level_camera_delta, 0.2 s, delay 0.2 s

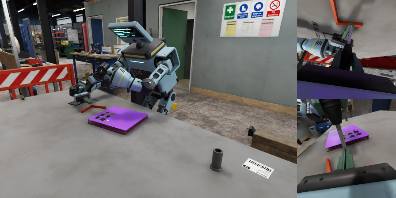R -437 453 1255, 76 24 -60, -62 0 -78, 2. L -428 337 1248, -65 69 32, -44 0 -90, 30. Base. Camera 523, 0 32 95, 100 0 0

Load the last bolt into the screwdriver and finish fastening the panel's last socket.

R500500500500500500515 L501500500500500500470 B500500500
